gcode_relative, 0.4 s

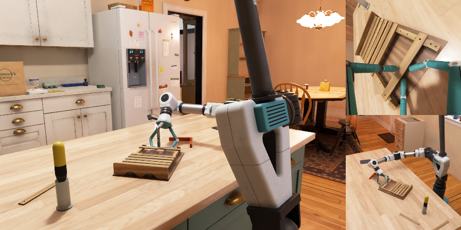R 663 -171 13, -33 55 -77, 40 -66 -64, 32, tips 0 -23 168, 20 11 168, -19 11 168. Base. Camera -248 645 446, 69 -69 -20, -71 -71 -1

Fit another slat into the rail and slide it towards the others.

G91 G1 X-6.1 Y9.8 Z0.8 A0.0 B0.0 C0.0 S27.8
M100 (thumb) 0.0 3.4 0.0
M100 (index) -3.8 -1.3 -0.2
M100 (middle) 2.4 -2.1 -0.1
